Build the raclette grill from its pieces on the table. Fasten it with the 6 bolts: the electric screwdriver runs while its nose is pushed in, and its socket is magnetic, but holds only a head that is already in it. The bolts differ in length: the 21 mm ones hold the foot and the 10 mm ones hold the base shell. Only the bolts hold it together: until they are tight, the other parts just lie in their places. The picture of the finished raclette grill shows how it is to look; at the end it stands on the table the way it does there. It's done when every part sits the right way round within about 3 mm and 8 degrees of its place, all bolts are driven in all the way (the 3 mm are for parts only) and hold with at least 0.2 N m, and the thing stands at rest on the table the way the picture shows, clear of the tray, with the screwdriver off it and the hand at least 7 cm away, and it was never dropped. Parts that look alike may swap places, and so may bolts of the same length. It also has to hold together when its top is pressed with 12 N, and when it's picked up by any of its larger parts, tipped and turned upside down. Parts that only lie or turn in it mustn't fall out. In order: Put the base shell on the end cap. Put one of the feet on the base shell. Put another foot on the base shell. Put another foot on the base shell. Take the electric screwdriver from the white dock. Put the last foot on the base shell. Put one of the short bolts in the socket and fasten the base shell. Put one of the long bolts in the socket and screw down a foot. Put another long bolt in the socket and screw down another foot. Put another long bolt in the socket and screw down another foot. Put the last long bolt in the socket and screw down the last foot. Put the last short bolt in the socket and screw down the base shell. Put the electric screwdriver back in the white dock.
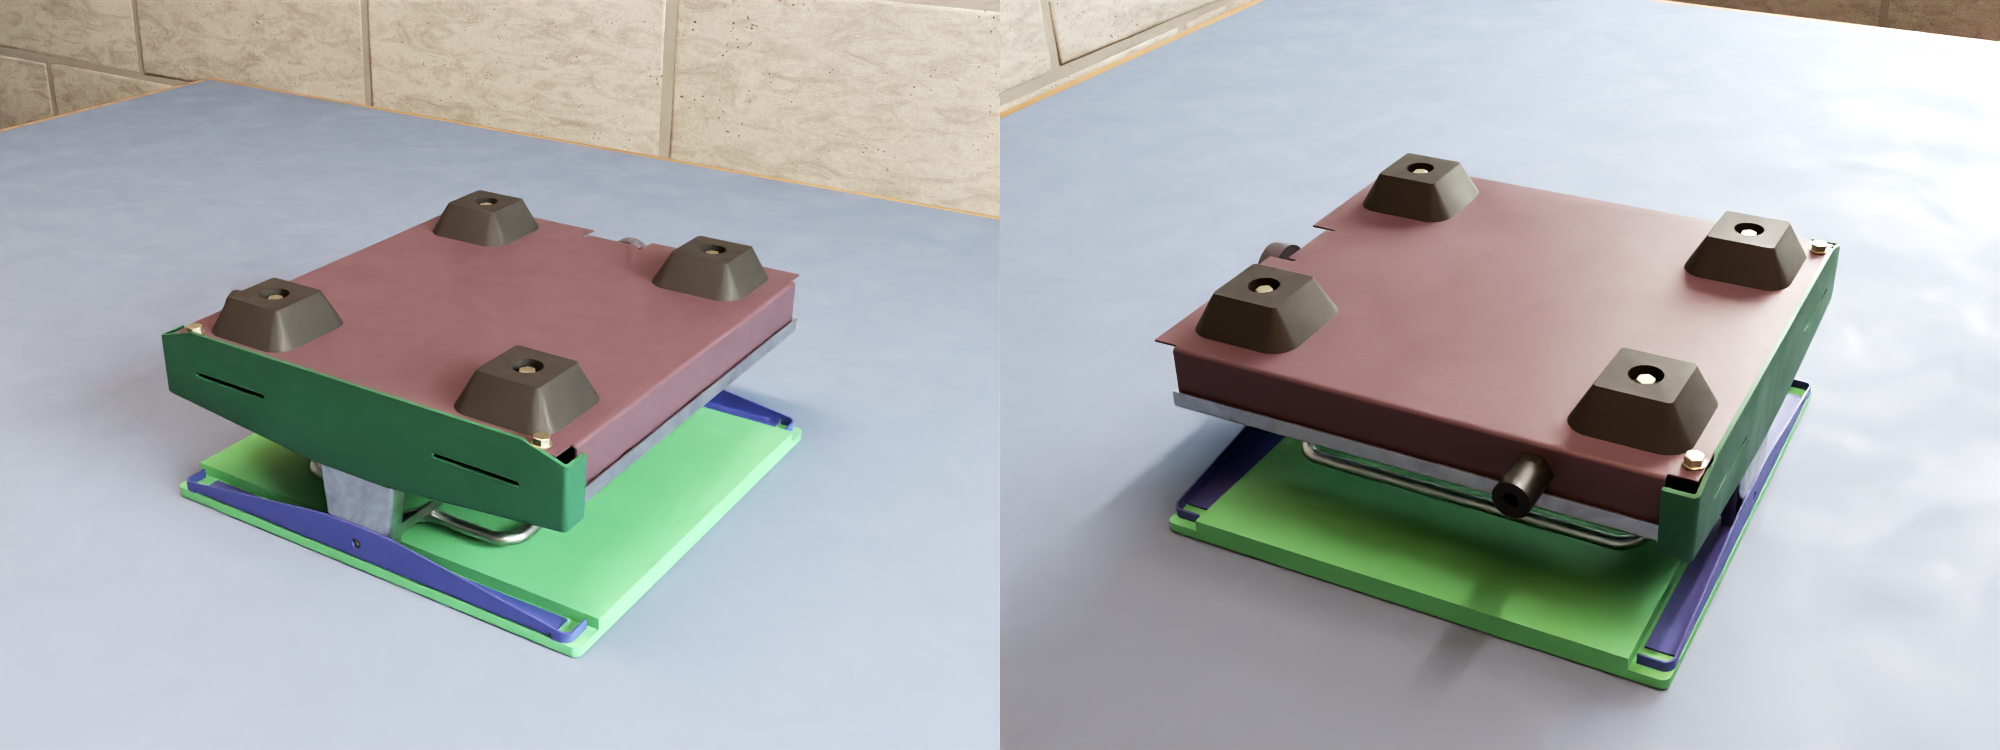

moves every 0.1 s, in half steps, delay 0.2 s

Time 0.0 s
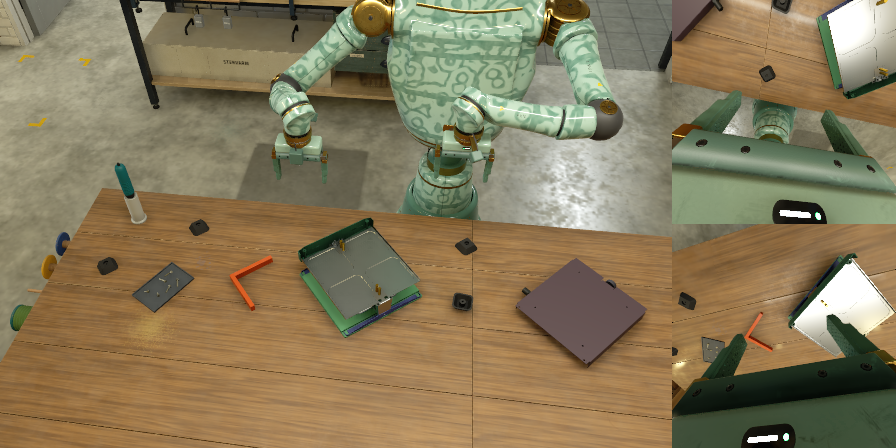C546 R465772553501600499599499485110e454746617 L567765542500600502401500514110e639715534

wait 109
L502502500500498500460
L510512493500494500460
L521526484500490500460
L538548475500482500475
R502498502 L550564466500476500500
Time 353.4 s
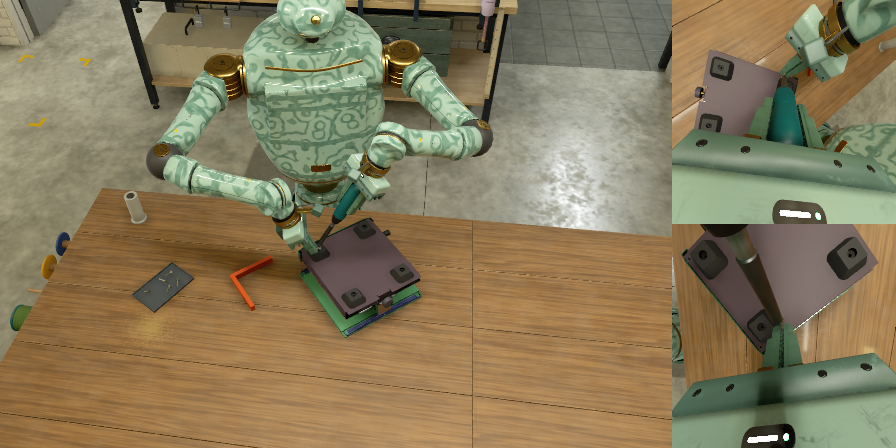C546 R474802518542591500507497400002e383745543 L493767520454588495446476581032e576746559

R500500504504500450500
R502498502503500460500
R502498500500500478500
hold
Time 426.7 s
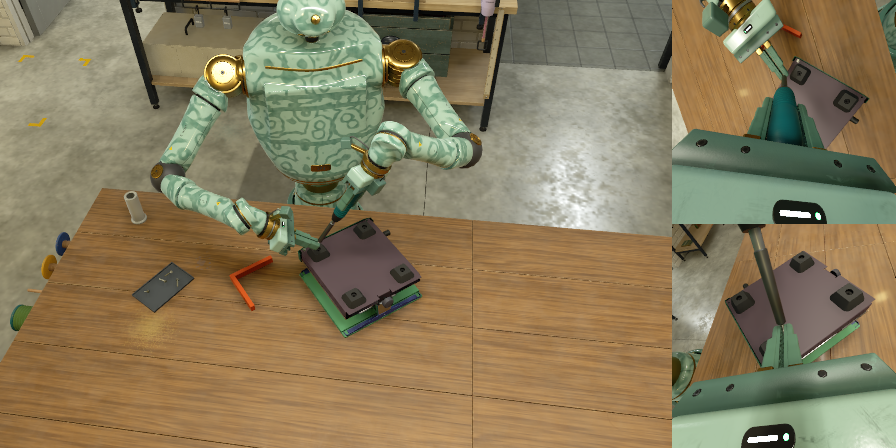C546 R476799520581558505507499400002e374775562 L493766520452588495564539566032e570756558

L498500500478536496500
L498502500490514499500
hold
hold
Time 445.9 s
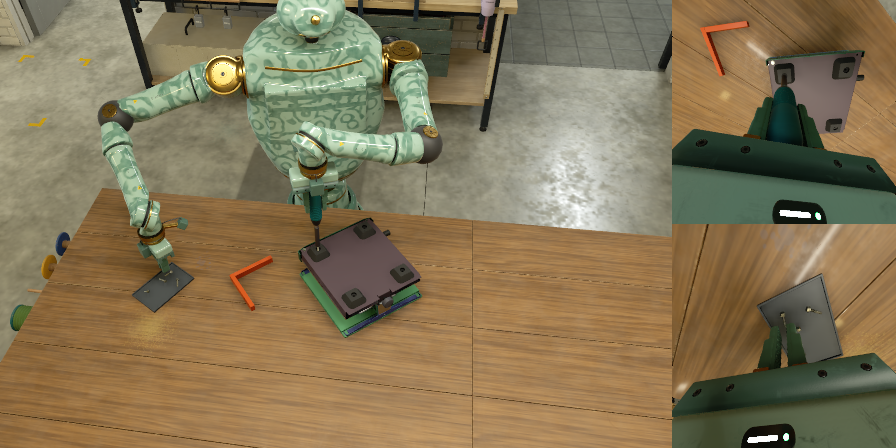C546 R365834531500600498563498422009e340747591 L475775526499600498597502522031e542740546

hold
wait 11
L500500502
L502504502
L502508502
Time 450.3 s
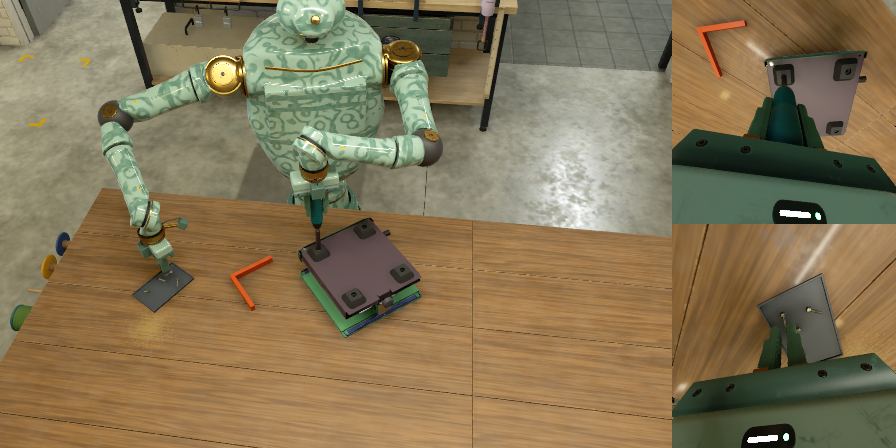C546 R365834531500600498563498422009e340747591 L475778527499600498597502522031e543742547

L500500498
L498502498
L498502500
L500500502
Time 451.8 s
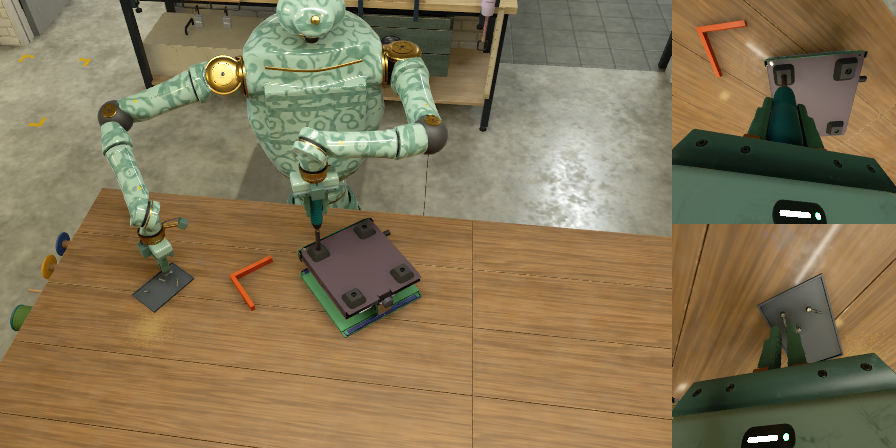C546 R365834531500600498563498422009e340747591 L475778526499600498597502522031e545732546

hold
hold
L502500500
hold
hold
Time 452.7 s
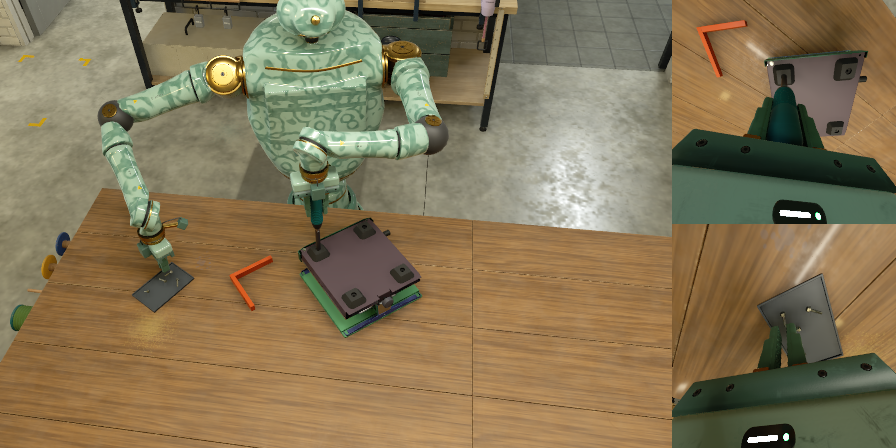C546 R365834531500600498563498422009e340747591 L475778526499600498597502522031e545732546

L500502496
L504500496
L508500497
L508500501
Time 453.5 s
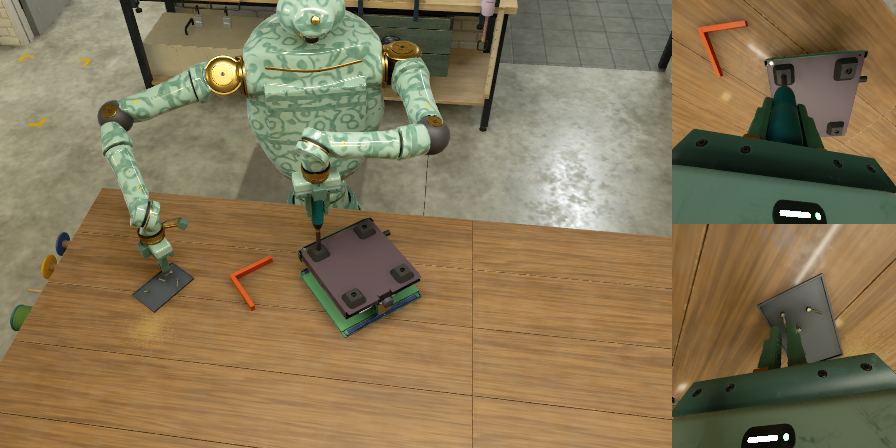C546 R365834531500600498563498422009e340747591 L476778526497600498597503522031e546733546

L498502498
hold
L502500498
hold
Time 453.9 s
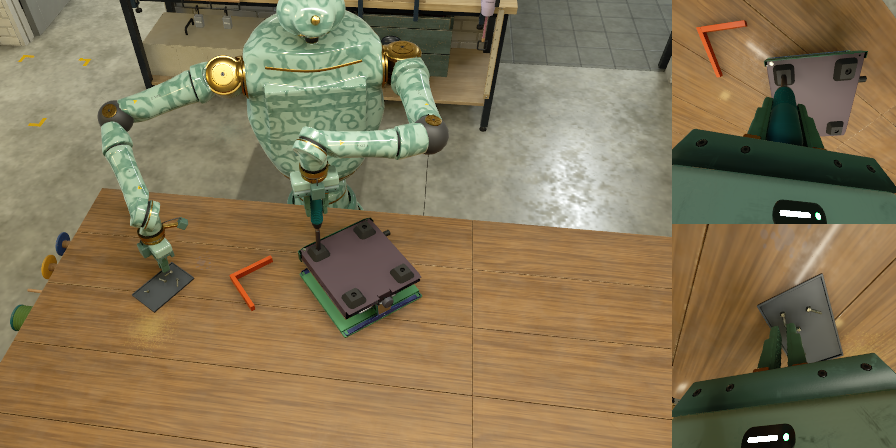C546 R365834531500600498563498422009e340747591 L475778526499600498597502522031e545732546

L502502500
hold
hold
hold
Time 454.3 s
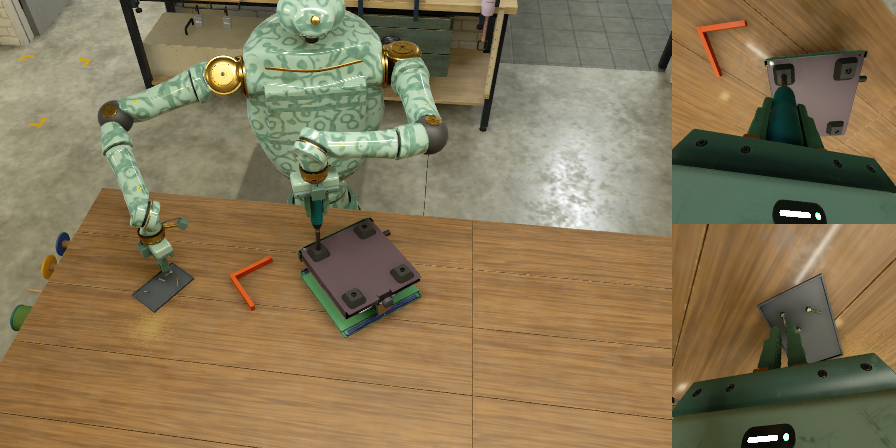C546 R365834531500600498563498422009e340747591 L475778526499600498597502522031e545732546

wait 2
Le504458504
hold
L504500500
hold
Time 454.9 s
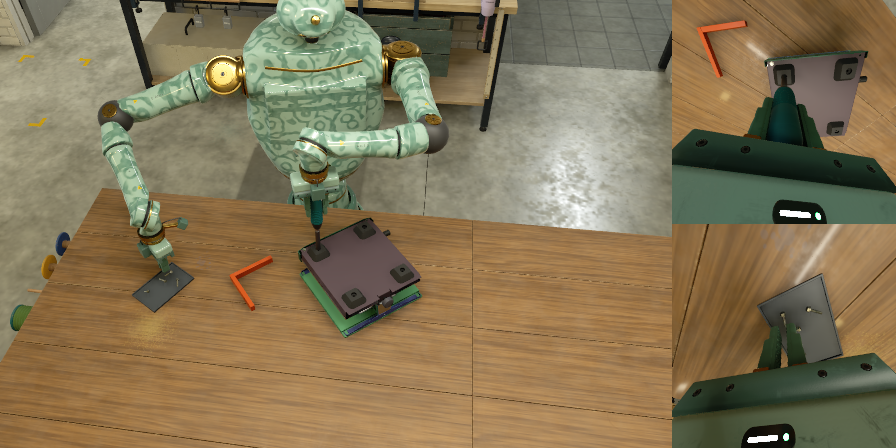C546 R365834531500600498563498422009e340747591 L475778526498600498597502522031e545729546

hold
hold
hold
hold
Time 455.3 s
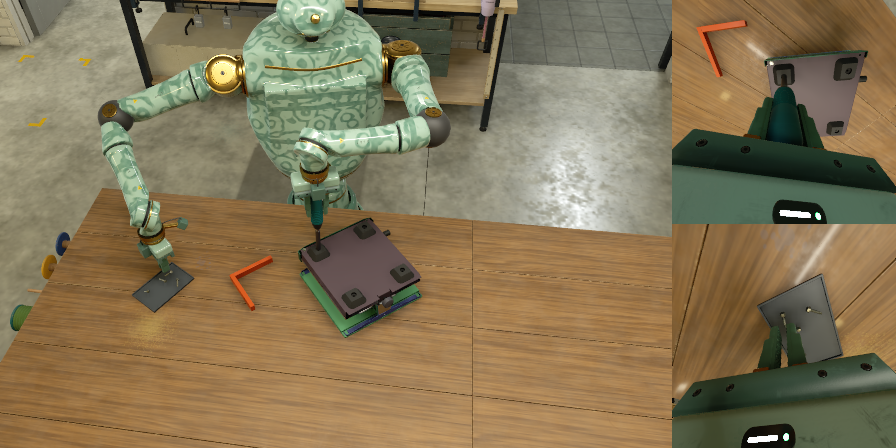C546 R365834531500600498563498422009e340747591 L475778526498600498597502522031e546727547

L502500500
hold
L502504500
L502506500
L502506500
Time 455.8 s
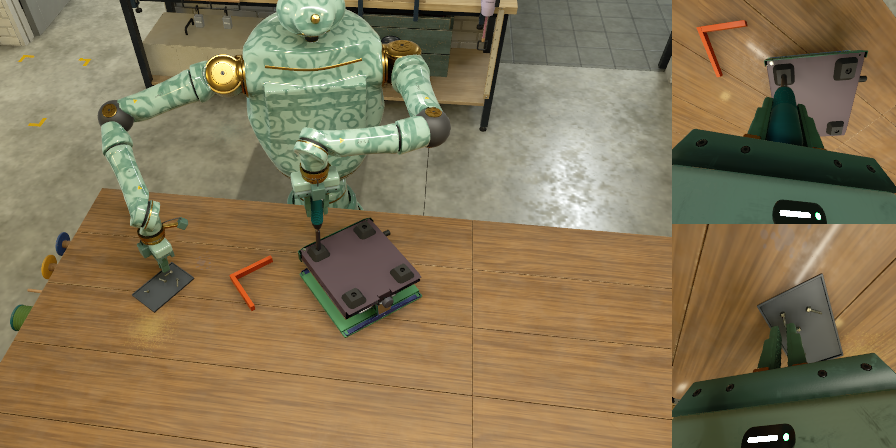C546 R365834531500600498563498422009e340747591 L475778526498600498597502522031e546727547

L502506500
hold
L502506500
hold
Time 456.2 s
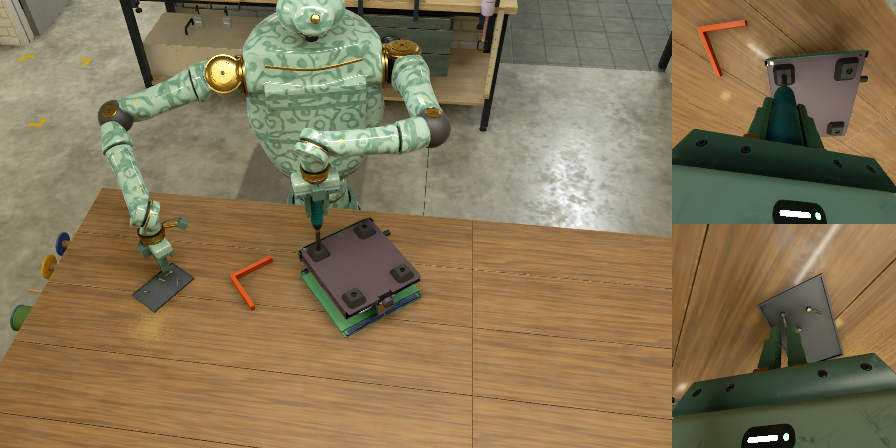C546 R365834531500600498563498422009e340747591 L475779526498600498597502522031e546728547

L502508500
hold
hold
L502506500
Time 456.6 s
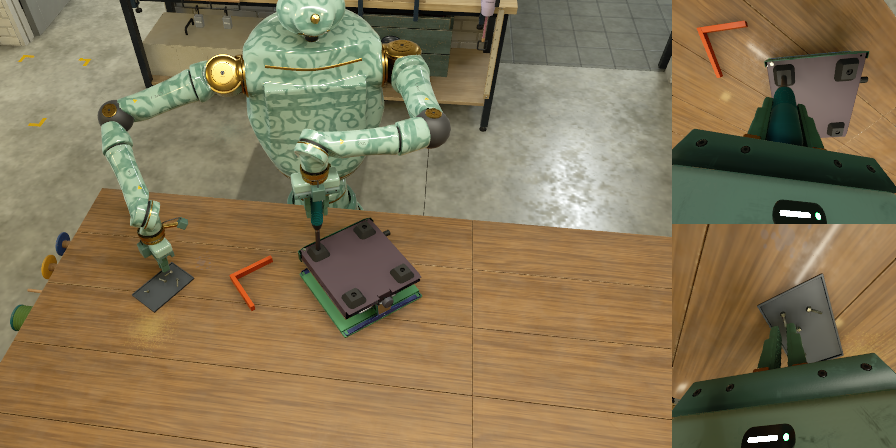C546 R365834531500600498563498422009e340747591 L475779526498600499597502522031e546728547

hold
L502508500
hold
hold
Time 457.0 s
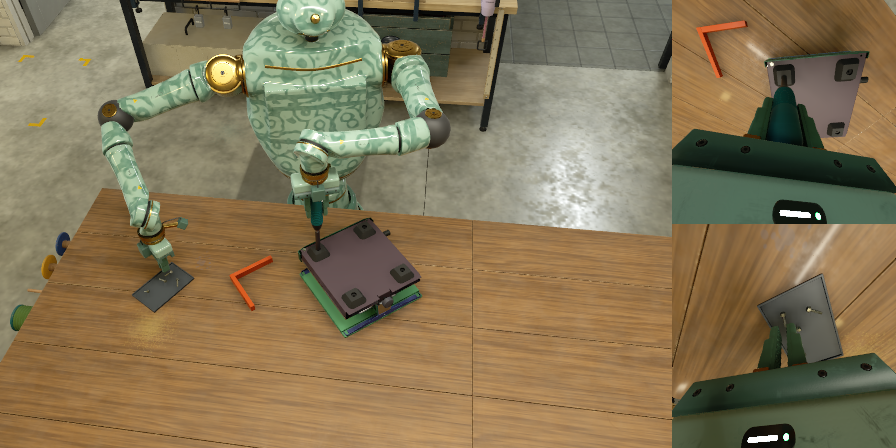C546 R365834531500600498563498422009e340747591 L475779526498600498597502522031e546728547

hold
hold
hold
hold
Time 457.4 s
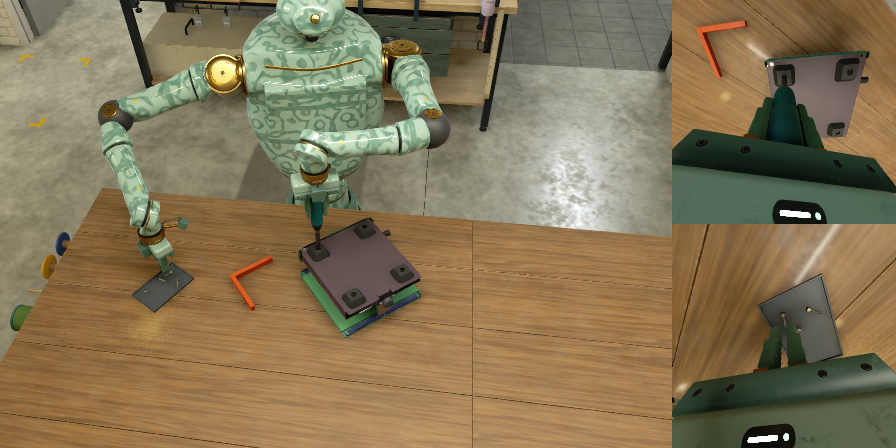C546 R365834531500600498563498422009e340747591 L475779526498600498597502522031e546728547

hold
hold
L504506500
L504508500
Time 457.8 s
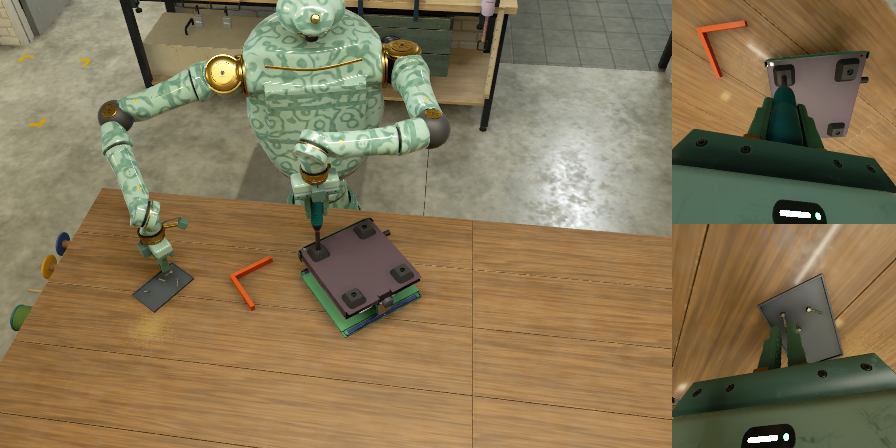C546 R365834531500600498563498422009e340747591 L475779526498600498597502522031e546728547

hold
hold
hold
L502508498
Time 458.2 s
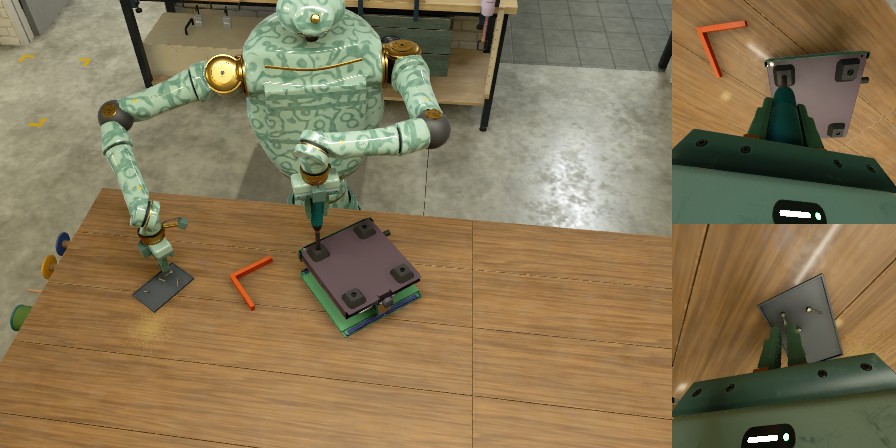C546 R365834531500600498563498422009e340747591 L475780526498600498597503522031e546728547

hold
hold
hold
L504506500
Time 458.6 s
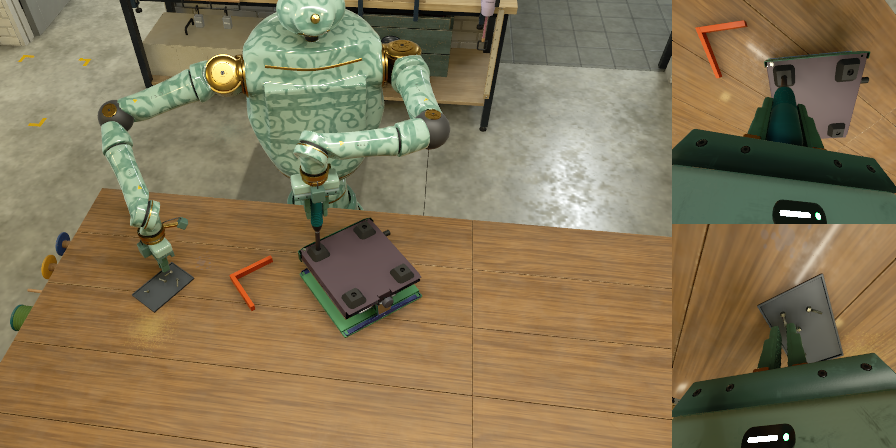C546 R365834531500600498563498422009e340747591 L475780526498600499597502522031e546729546

hold
hold
L502508500
hold
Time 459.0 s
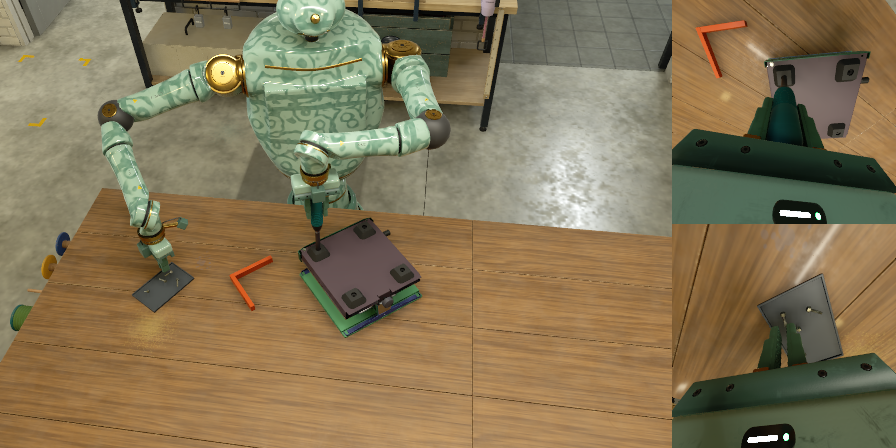C546 R365834531500600498563498422009e340747591 L475780526498600498597502522031e546729547

hold
hold
L504508498
hold
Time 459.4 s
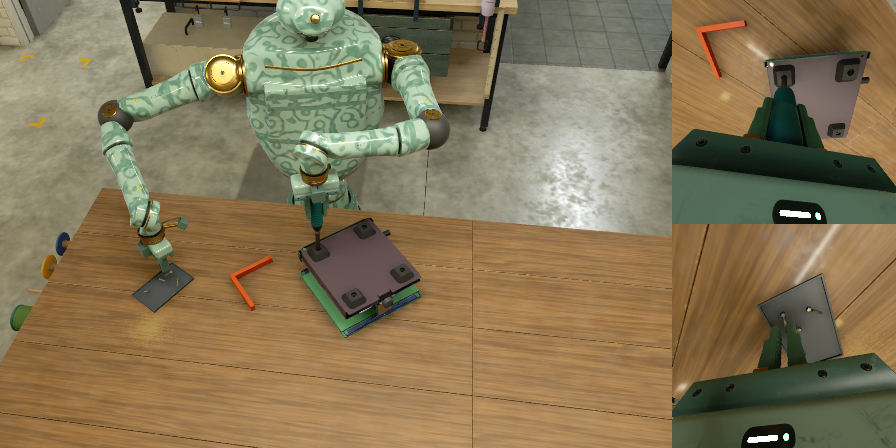C546 R365834531500600498563498422009e340747591 L475780526498600498597502522031e546729546

hold
L502508500
hold
hold
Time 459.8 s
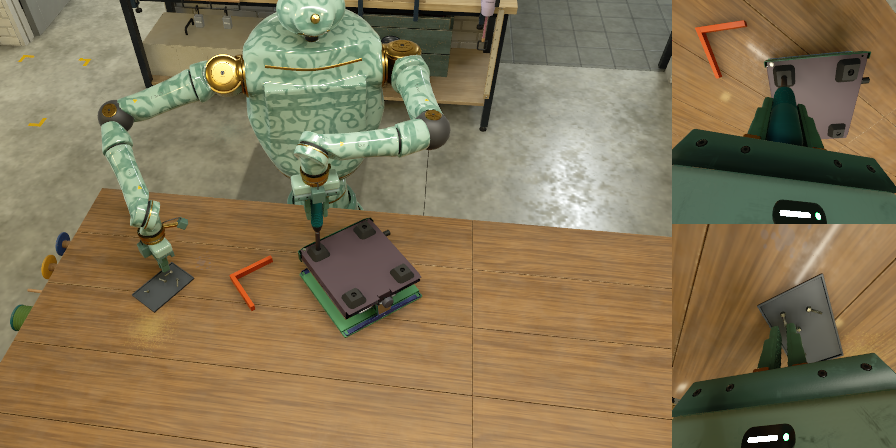C546 R365834531500600498563498422009e340747591 L475781526498600499597502522031e546729546

hold
L504508500
hold
hold
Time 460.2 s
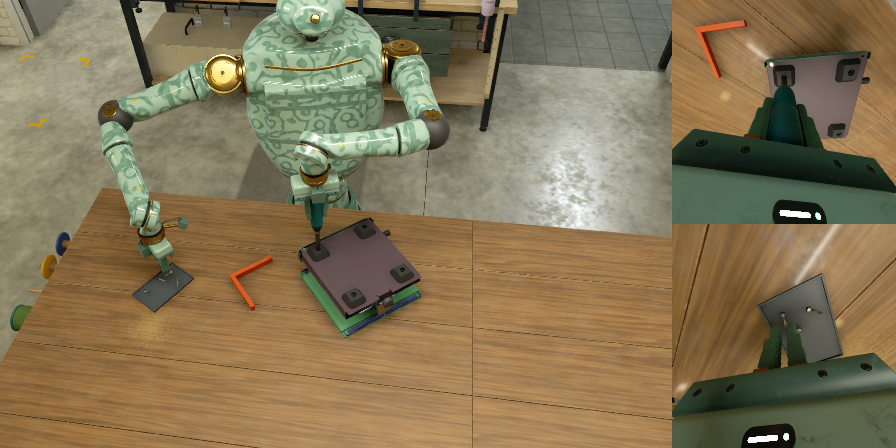C546 R365834531500600498563498422009e340747591 L475781526498600498597502523031e546729546

hold
hold
Le498474500
hold
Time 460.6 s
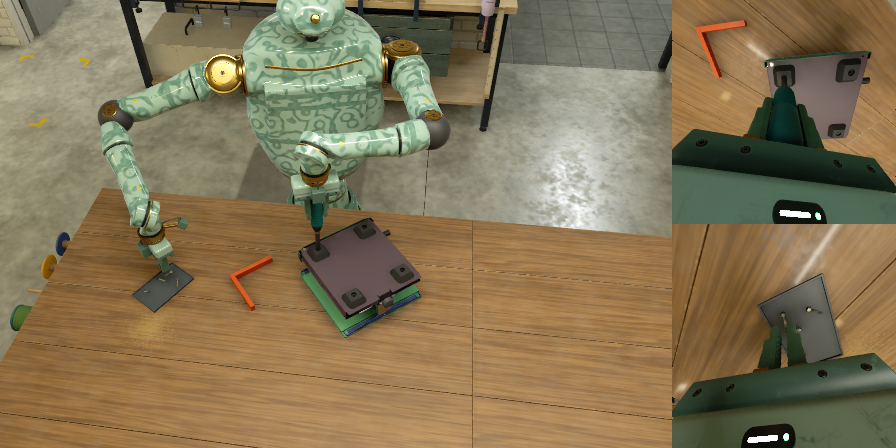C546 R365834531500600498563498422009e340747591 L475781526498600498597503522031e546729546

hold
hold
hold
hold
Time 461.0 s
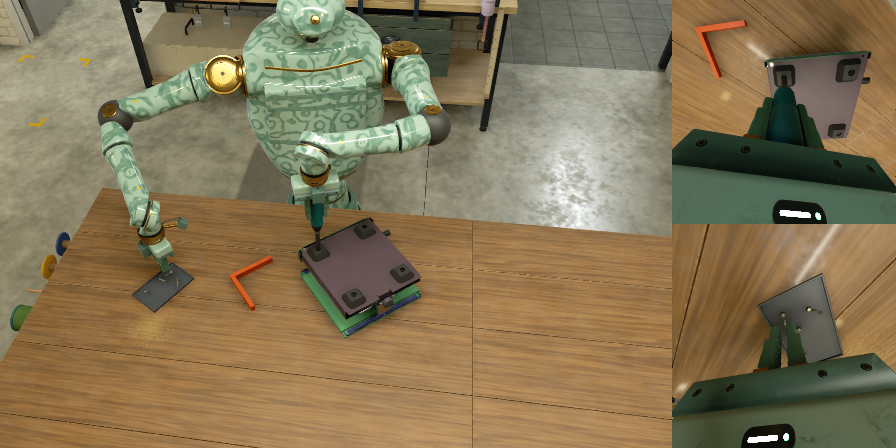C546 R365834531500600498563498422009e340747591 L475781526498600498597503522031e546726547

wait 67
R500502500500502500500 L502506500
R500506500500506500500 L502502500
R500514500500510500500 L502498500
R498524500500510500500 L504492500
R500528500500506500500 L504480500
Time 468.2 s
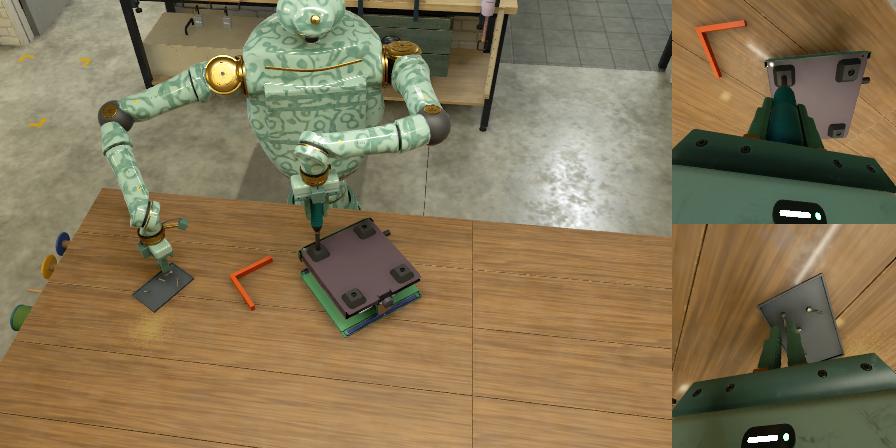C546 R365835531500600498561498421009e340747591 L475780526498600498597502522031e546725547

R502524500 L502464500
R502516500 L500452500
R500510500 L498458502
R500506500 L498470502
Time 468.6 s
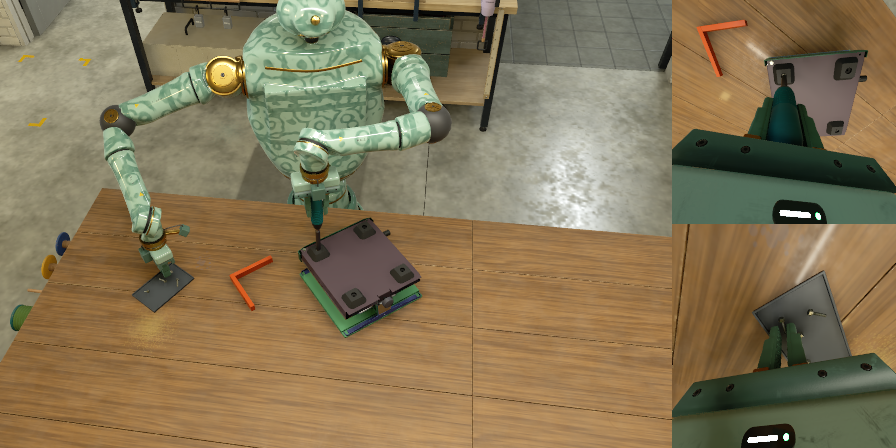C546 R365840531500600498557499418009e341750590 L475777526499600498597502522031e546722547

hold
hold
R500498502500500500503
R500498502500500500503
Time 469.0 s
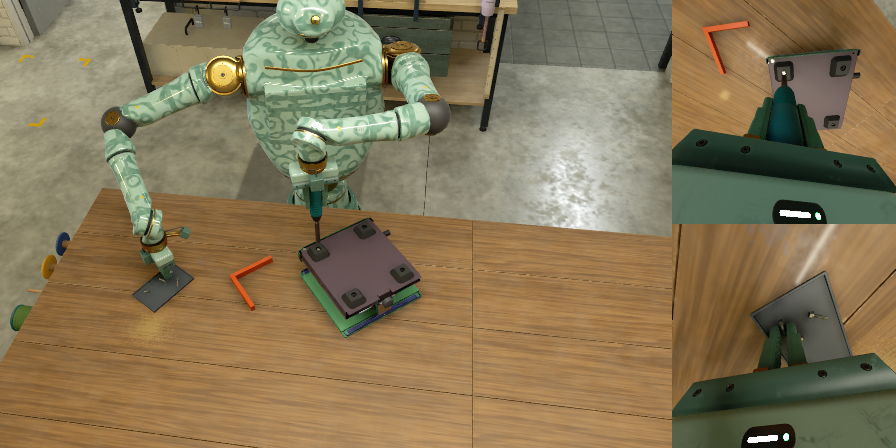C546 R365842531500600498557498418009e342751589 L475771526499600498597501522031e545718547

R500500502500500500495
hold
R500500500500500500495
hold
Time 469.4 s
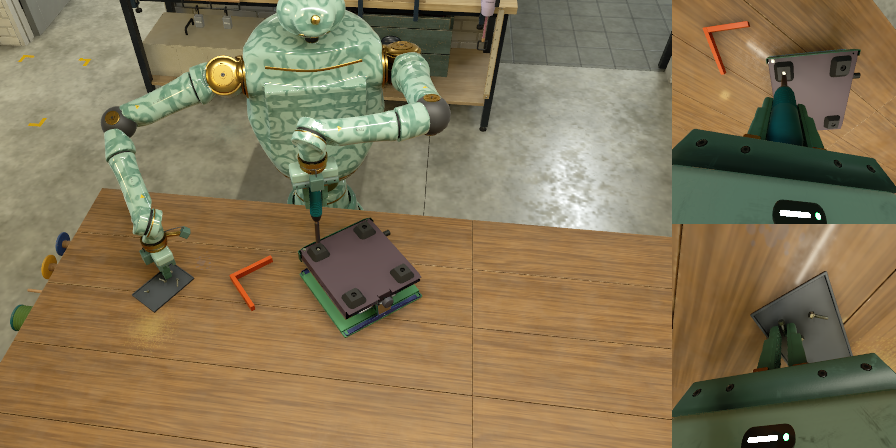C546 R365841531500600498557498418004e342751589 L475771526499600498597501522031e545718547

hold
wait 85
R500496502 L502494500500498502500
R500486502 L508484497501492510500
R508472499500502500500 L518474493499484520500
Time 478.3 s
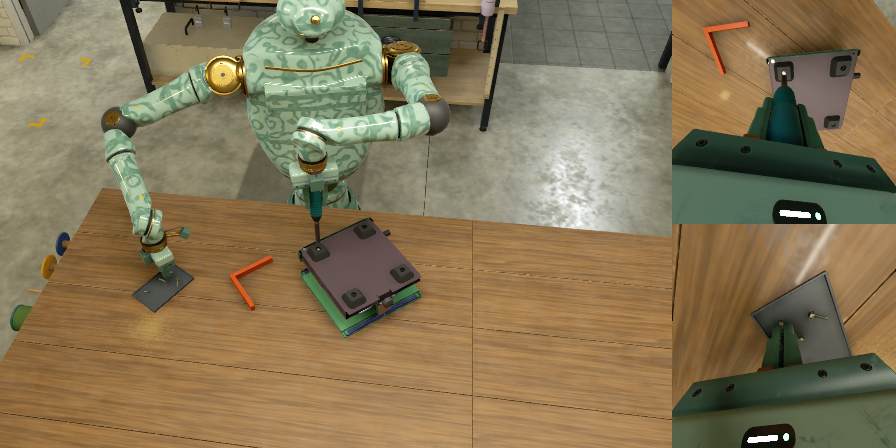C546 R365842531500600498557498418002e342751589 L475771526499600498597501522031e545718547

R530456494500504496500 L539474483500472532500
R555450490501508492500 L558480476503464542500
R585454488501512488500 L568488473508462548500
R607462488503516484500 L564494477509466545500
